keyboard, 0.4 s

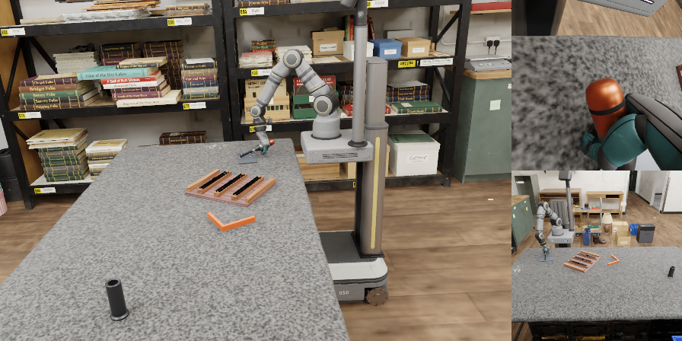R -1 726 2123, -18 93 34, 37 38 -85, 0, tips 12 28 101, 17 34 102, 4 36 101. Base. Camera 743, -2 36 93, 100 6 0

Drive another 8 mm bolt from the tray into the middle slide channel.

> d2 w1
